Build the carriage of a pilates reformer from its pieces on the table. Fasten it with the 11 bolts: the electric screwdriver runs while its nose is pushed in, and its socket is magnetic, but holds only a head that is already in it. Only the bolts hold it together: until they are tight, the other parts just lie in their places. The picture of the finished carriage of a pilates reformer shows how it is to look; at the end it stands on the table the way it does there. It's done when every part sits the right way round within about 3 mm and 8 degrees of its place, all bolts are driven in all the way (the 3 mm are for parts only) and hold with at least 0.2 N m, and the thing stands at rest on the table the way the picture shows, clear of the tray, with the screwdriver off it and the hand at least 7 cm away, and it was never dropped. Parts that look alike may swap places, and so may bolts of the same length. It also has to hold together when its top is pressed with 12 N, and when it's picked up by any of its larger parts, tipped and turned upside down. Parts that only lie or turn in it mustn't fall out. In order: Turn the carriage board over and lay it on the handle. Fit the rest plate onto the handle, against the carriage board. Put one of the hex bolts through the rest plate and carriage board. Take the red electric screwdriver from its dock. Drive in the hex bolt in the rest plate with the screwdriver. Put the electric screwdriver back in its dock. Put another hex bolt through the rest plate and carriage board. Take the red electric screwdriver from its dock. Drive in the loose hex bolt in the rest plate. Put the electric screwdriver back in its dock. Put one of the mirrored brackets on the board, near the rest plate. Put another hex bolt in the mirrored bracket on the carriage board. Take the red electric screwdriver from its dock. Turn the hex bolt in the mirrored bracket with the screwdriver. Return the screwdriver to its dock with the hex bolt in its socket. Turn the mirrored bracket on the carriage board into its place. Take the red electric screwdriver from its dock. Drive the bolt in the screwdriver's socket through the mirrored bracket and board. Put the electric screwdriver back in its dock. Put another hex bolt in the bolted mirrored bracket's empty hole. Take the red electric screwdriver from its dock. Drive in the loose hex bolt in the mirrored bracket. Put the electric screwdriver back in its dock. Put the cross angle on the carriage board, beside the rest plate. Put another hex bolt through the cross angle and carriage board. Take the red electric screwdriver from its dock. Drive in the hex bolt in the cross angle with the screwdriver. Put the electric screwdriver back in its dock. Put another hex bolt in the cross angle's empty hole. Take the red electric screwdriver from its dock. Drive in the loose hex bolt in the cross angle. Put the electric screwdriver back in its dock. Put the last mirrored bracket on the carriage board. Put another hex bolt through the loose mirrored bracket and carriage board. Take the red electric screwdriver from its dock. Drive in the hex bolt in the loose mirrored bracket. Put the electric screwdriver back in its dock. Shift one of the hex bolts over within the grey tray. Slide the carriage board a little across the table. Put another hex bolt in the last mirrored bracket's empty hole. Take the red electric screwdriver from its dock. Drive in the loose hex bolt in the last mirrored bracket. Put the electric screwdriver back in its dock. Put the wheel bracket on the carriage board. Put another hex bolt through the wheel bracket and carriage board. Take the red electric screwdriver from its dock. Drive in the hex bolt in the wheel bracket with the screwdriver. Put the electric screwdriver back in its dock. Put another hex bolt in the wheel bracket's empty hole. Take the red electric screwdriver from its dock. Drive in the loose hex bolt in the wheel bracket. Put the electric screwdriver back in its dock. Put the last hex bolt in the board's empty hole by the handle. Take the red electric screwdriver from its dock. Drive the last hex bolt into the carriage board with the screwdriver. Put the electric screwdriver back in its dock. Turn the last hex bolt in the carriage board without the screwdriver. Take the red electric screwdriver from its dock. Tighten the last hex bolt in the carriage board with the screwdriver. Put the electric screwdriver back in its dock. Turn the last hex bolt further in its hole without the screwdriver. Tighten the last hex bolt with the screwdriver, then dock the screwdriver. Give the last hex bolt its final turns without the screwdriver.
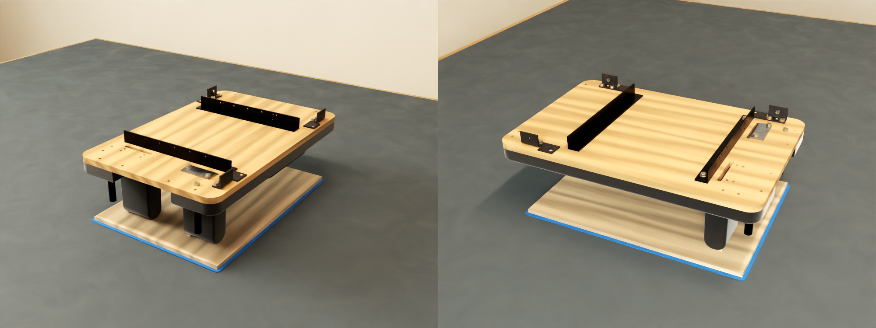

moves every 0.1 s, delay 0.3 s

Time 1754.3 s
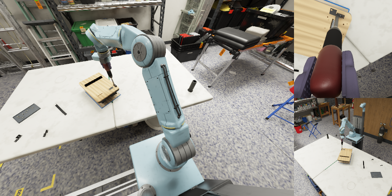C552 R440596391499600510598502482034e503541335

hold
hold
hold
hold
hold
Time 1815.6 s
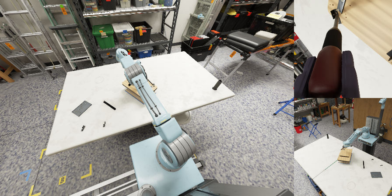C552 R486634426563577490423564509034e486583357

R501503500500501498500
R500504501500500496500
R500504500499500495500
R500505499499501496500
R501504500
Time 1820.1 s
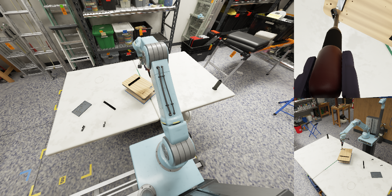C552 R504623424524597497404524512034e511553350

R512497498501500507500
R510497498500501505500
R504497499
R500499499500500500500
hold
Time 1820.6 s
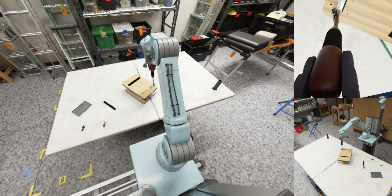C552 R510622423510600499401510512034e520547348

R500499500
hold
hold
hold
hold
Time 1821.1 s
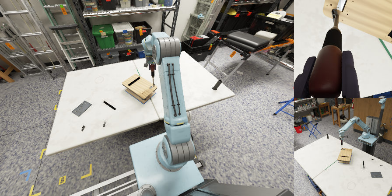C552 R511622423509600498401509513034e521547347

hold
hold
hold
hold
hold
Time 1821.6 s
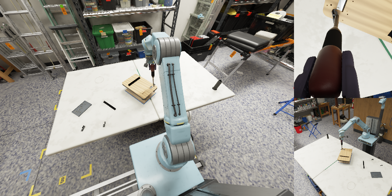C552 R511622423509600498401509513034e521547347

hold
hold
hold
hold
hold
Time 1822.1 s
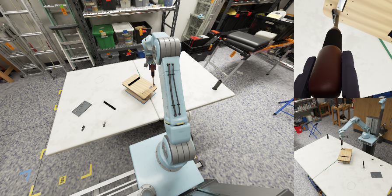C552 R510622423509600499401509513034e521547347

hold
hold
hold
hold
hold
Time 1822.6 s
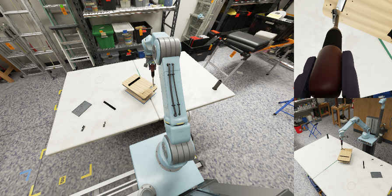C552 R511622423509600499401509513034e521547347

hold
hold
hold
hold
hold
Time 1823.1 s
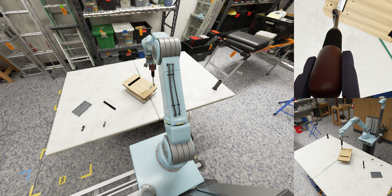C552 R511622423509600498401509513034e521547347

hold
hold
hold
hold
hold
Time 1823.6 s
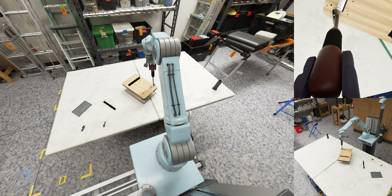C552 R511622423509600498401509513034e521547347

hold
hold
hold
hold
hold
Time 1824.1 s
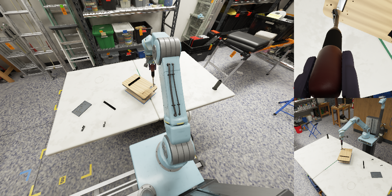C552 R511622423509600498401509513034e521547347

hold
hold
hold
hold
hold
